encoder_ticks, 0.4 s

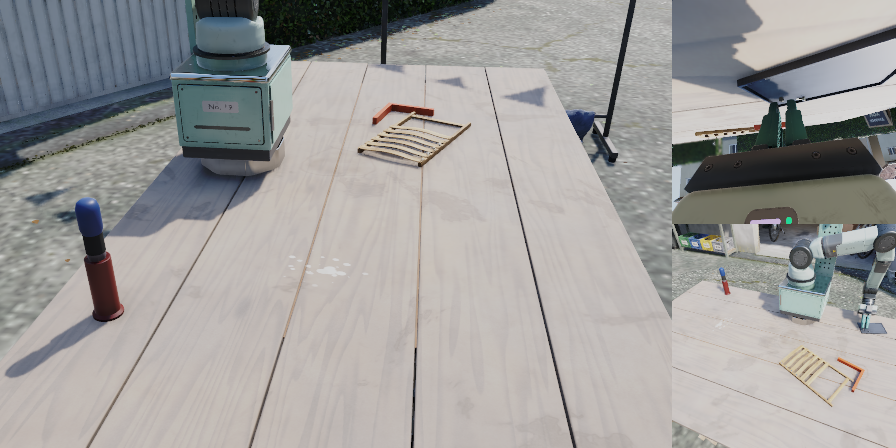R joints -95 68 20 110 96 -66 -2, 5 374 27, 73 10 -68, -14 99 0, 11. Camera 402 -1425 634, -11 87 -48, 99 13 0
968,2824,2281,3297,3135,1295,2026,11

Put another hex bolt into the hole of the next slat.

966,2832,2279,3292,3132,1296,2029,11
